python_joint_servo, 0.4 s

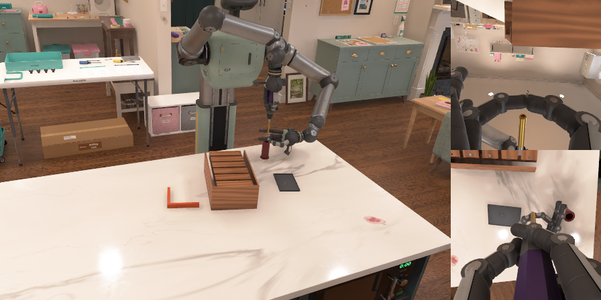R joints 127 5 -105 107 -67 29 21, 428 48 1096, 5 0 -100, -99 13 -5, 23, tips 0 -10 144, 23 -8 141, 0 31 146, -23 -9 141. L joints 40 58 -84 102 -4 46 -48, 419 60 920, 1 -100 0, 100 1 1, 0, tips 0 9 128, 23 -78 145, 0 -5 130, -23 -78 145. Torso joints 757. Base. Camera 1864 -816 1729, -81 36 -46, 38 92 5
right.servo_j([2.217, 0.082, -1.841, 1.874, -1.173, 0.501, 0.370])
right.gripper.move(0.023)
right.move_thumb(0.000, -0.010, 0.144)
right.move_index(0.023, -0.008, 0.141)
right.move_middle(0.000, 0.031, 0.146)
right.move_ring(-0.023, -0.009, 0.141)
left.servo_j([0.706, 1.018, -1.468, 1.777, -0.073, 0.806, -0.839])
left.gripper.move(0.000)
left.move_thumb(0.000, 0.009, 0.128)
left.move_index(0.023, -0.078, 0.145)
left.move_middle(0.000, -0.005, 0.130)
left.move_ring(-0.023, -0.078, 0.145)
torso.move(0.757)
base.move(0.000, 0.000, 0.000)

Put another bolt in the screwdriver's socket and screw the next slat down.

right.servo_j([2.218, 0.081, -1.839, 1.872, -1.174, 0.505, 0.369])
right.gripper.move(0.008)
right.move_thumb(0.000, 0.014, 0.129)
right.move_index(0.023, -0.009, 0.141)
right.move_middle(0.000, -0.005, 0.132)
left.servo_j([0.702, 0.995, -1.469, 1.780, -0.072, 0.779, -0.845])
left.move_thumb(0.000, 0.006, 0.126)
left.move_index(0.023, -0.079, 0.145)
left.move_middle(0.000, 0.001, 0.126)
